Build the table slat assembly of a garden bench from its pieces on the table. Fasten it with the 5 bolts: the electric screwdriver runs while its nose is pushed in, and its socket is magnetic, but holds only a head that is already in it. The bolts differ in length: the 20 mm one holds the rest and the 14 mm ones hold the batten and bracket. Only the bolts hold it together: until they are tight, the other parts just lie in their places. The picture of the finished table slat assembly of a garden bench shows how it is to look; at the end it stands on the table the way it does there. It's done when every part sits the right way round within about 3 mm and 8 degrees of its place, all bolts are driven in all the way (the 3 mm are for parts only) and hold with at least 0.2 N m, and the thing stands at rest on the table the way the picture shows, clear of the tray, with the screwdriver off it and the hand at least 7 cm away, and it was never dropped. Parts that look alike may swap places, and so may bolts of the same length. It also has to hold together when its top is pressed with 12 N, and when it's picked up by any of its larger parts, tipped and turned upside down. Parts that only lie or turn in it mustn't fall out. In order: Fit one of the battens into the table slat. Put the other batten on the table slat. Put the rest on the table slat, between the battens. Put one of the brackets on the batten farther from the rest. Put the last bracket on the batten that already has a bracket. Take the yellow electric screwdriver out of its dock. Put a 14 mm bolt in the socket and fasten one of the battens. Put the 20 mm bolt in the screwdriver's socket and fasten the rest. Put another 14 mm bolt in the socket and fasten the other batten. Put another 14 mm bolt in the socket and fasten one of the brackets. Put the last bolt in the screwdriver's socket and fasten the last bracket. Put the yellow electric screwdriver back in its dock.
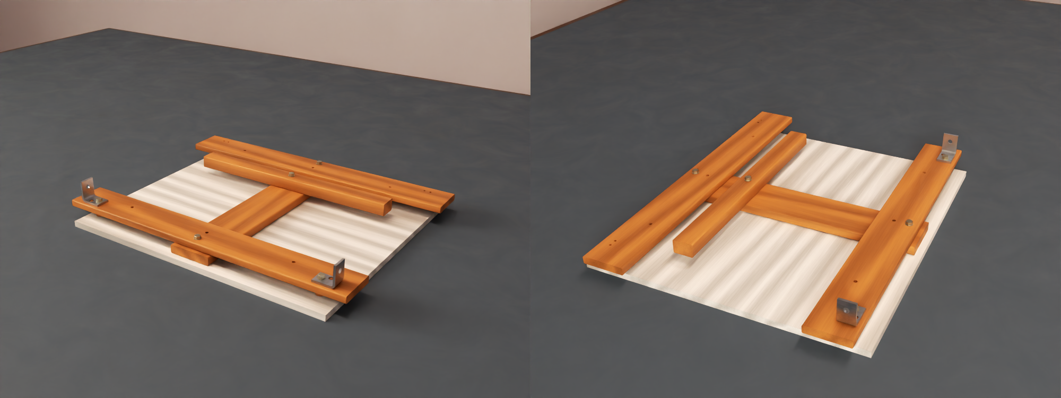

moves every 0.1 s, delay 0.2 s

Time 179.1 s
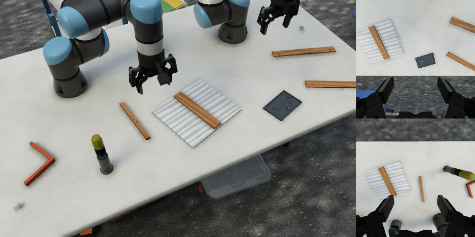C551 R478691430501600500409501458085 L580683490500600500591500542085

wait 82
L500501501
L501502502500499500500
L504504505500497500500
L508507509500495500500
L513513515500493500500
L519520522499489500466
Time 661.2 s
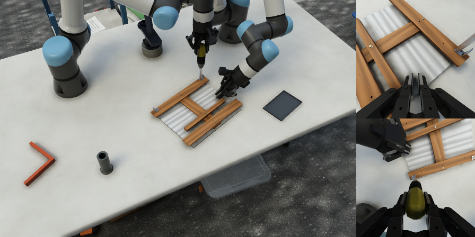C551 R520726514501600499408501460033 L539767492440580495492500600011

hold
hold
hold
hold
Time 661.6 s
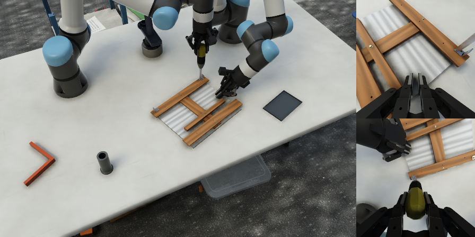C551 R520726514502600499408501460033 L539767492440580495492500600011

hold
hold
R500505500
hold
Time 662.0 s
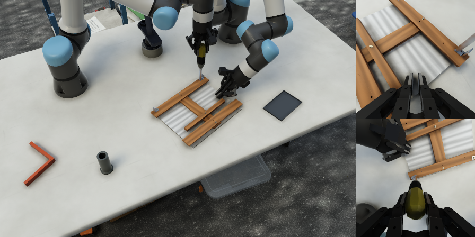C551 R520726514502600499408501460033 L539767492440580495492500600011

hold
hold
hold
hold
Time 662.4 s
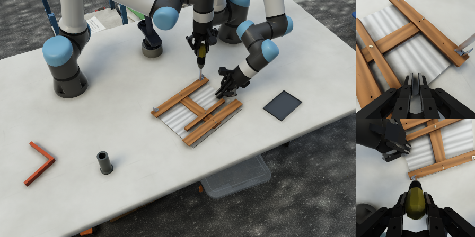C551 R520727514501600499408501460033 L539767492440580495492500600011

hold
hold
hold
hold
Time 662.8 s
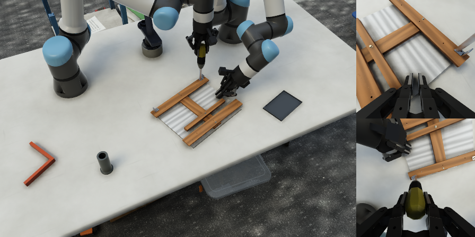C551 R520727514501600499409501459033 L539767492440580495492500600011

hold
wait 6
R499502500
R499501500
R500500500
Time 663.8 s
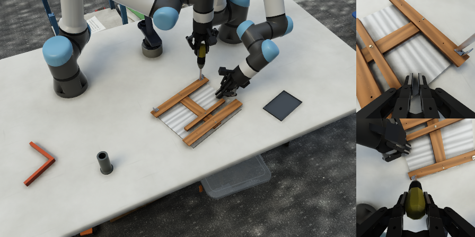C551 R520727514501600499408501460033 L539767492440580495492500600011

R500499500
R500498500
R499497500
R500494500
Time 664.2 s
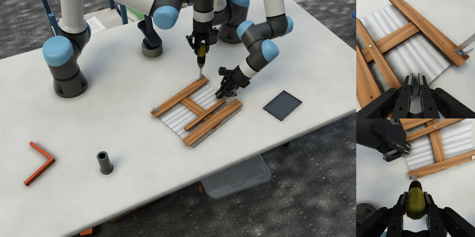C551 R520726514501600499408501460033 L539767492440580495492500600011

R500492500
R500490500
R500490500
R500490500
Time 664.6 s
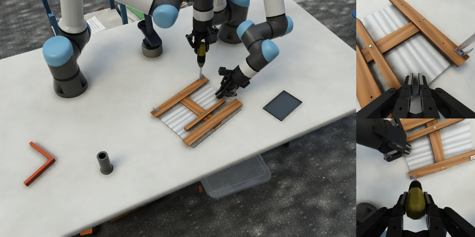C551 R520724514501600499408501460033 L539767492440580495492500600011

R500491500
R500494500
R500496500
hold
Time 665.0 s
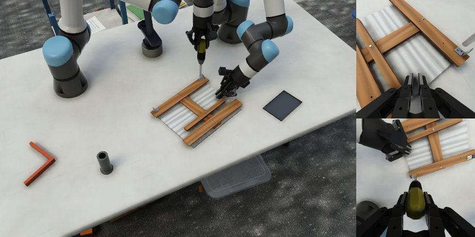C551 R520720514501600499408501460033 L539767492440580495492500600011

R500498500
hold
hold
hold
hold
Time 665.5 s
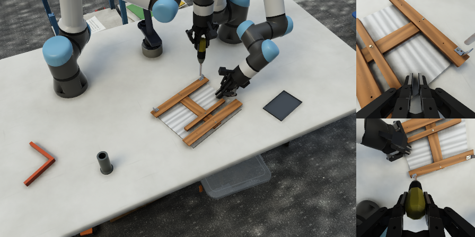C551 R520719514501600499408501460033 L539767492440580495492500600011

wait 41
R498499498
R495498495
R492496490
R486494484500501500500
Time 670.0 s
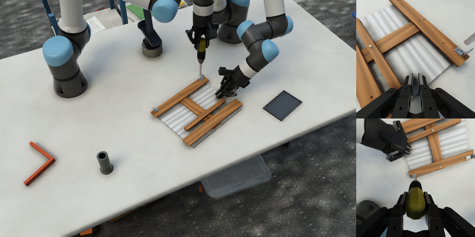C551 R519719514501600499408501460033 L539767492440580495492500600011

R478492474 L501499500
R472491466 L501495500
R470489463500501501500 L501487500500499499500
R469488462 L495481498501497497540
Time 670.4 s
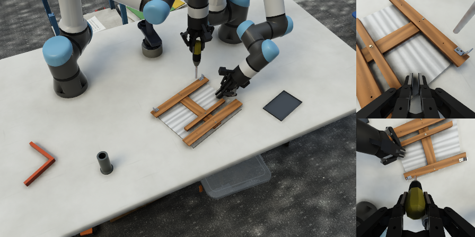C551 R512717505502600499408501460033 L539766492440580495491500600011

R468488461499501501500 L482478493502494493540
R468488461499502500500 L469478489502491491540
R468488460 L462481487502489489540
R468488461499501501500 L459486488503488489540
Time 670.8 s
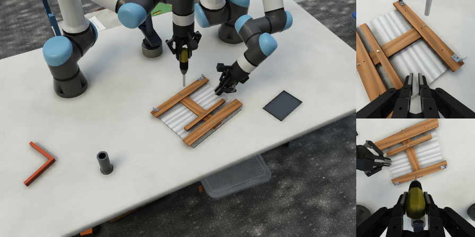C551 R498712488502600499407501462033 L534758490446584493485499599011

R468489461499501501500 L456489488503488489540
R467490461500501501500 L456492488502488488533
R467490460500501501500 L457493488502488488500
R467490460499502501500 L457494488502488489500
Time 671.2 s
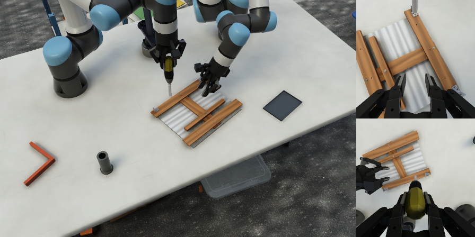C551 R484708471502600499407501464033 L516753484463592489468498595051

R467489460 L457496487502488489500
R467490460500501501500 L457499488502488489500
R467491459500501501500 L457501488502488488500
R469493460 L459503488502488488500
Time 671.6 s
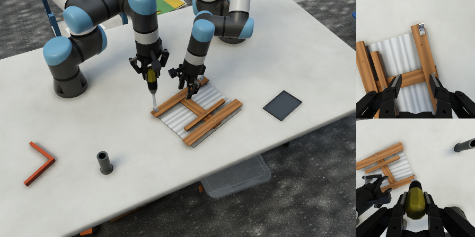C551 R469704454501600499406501465033 L497751479482598488451502587058

R469492461499501501500 L460507488502488489500
R468492460500502501500 L463511488502490490500
R468493459500502500500 L472516491501493493500
R467495459 L483518494501495496500
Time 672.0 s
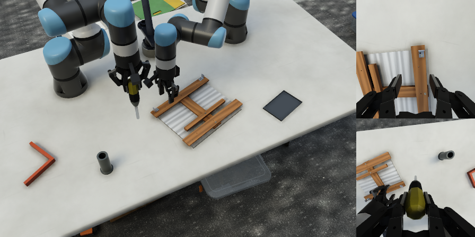C551 R455701437501600499406500467033 L479753474502599490437509577058

R468495461499501501500 L493515497
R469496461 L498510498
R470499462500501501500 L500506499499500500500
R473503466500502500500 L501503500
